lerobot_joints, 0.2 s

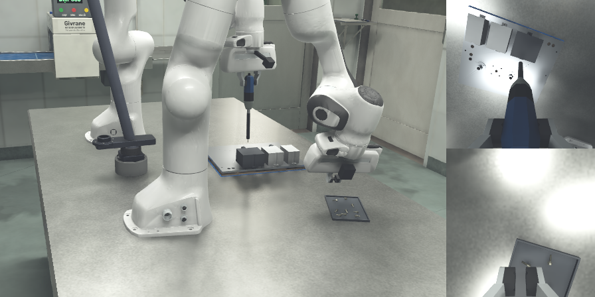R joints -17 15 10 146 43 30 52, 484 -384 68, -1 39 -92, 99 -15 -7, 10. L joints 56 -5 -6 135 4 46 -28, 375 -31 272, 0 -9 -100, -97 -24 2, 30. Camera -303 -1487 591, 36 88 -32, 93 -37 3
{"right_j1.pos": -16.9, "right_j2.pos": 15.1, "right_j3.pos": 9.8, "right_j4.pos": 145.5, "right_j5.pos": 43.2, "right_j6.pos": 30.2, "right_j7.pos": 52.1, "right_grip.pos": 12, "left_j1.pos": 56.0, "left_j2.pos": -5.3, "left_j3.pos": -5.5, "left_j4.pos": 135.3, "left_j5.pos": 3.7, "left_j6.pos": 46.1, "left_j7.pos": -27.8, "left_grip.pos": 38}

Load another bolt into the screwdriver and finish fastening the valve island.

{"right_j1.pos": -10.1, "right_j2.pos": 17.2, "right_j3.pos": 2.6, "right_j4.pos": 145.0, "right_j5.pos": 29.2, "right_j6.pos": 22.1, "right_j7.pos": 66.6, "right_grip.pos": 12, "left_j1.pos": 55.8, "left_j2.pos": -3.4, "left_j3.pos": -5.2, "left_j4.pos": 137.3, "left_j5.pos": 3.7, "left_j6.pos": 42.9, "left_j7.pos": -27.7, "left_grip.pos": 0}
